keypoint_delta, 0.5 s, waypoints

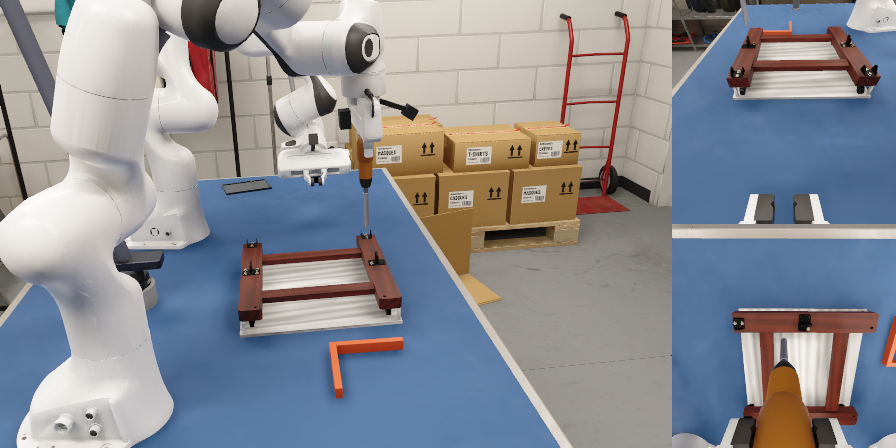R 52 318 1183, 3 100 0, 12 0 -99, 35. L -69 497 1517, 10 45 -89, -99 1 -11, 12. Camera 618, -1 38 93, 100 3 0

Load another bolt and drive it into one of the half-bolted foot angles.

R531538468504500466496501536 L482484588493557541493556540
